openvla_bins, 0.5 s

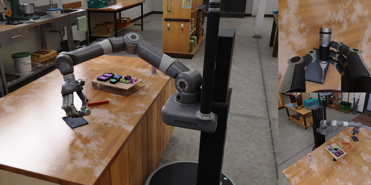R -316 103 1477, 27 96 0, -64 18 -75, 28, tips 0 -27 176, 30 24 178, 0 24 177, -30 24 177. Base. Camera 751, -2 -92 -39

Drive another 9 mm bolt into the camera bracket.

130 128 130 89 138 163 21 128 128 128 128 128 128 128 128 128 128 128 128 128 128 128
